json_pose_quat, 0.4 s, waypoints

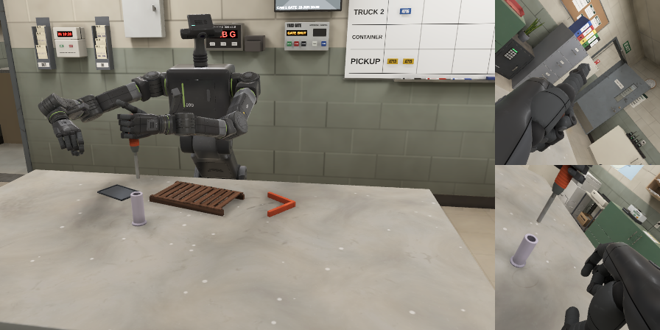R 671 -259 207, 18 27 -95, 66 68 32, 28, tips 16 17 107, 16 77 107, 7 43 74, -10 41 66, -21 39 60. L 720 -99 352, -1 -100 7, -99 0 -11, 0, tips 67 -94 80, 22 -38 69, 5 -32 58, -11 -30 58, -28 -40 71. Base. Camera 1935 513 618, -94 -15 -31, -15 99 -1
{"right": {"position": [0.671, -0.259, 0.207], "rotation": [0.032, 0.368, 0.915, 0.161], "gripper": 0.028, "thumb": [0.016, 0.017, 0.107], "index": [0.016, 0.077, 0.107], "middle": [0.007, 0.043, 0.074], "ring": [-0.010, 0.041, 0.066], "little": [-0.021, 0.039, 0.060]}, "left": {"position": [0.720, -0.099, 0.352], "rotation": [0.489, 0.455, -0.510, 0.542], "gripper": 0.000, "thumb": [0.067, -0.094, 0.080], "index": [0.022, -0.038, 0.069], "middle": [0.005, -0.032, 0.058], "ring": [-0.011, -0.030, 0.058], "little": [-0.028, -0.040, 0.071]}, "base": [0.000, 0.000, 0.000]}

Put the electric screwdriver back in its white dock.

{"right": {"position": [0.671, -0.258, 0.207], "rotation": [0.032, 0.369, 0.915, 0.160], "thumb": [0.016, 0.018, 0.107], "middle": [0.007, 0.044, 0.074], "little": [-0.021, 0.040, 0.059]}, "left": {"position": [0.718, -0.104, 0.332], "rotation": [0.488, 0.455, -0.512, 0.541], "thumb": [0.065, -0.095, 0.080], "index": [0.022, -0.040, 0.064], "middle": [0.005, -0.036, 0.056], "ring": [-0.011, -0.032, 0.054], "little": [-0.028, -0.040, 0.068]}, "base": [0.000, -0.001, 0.000]}
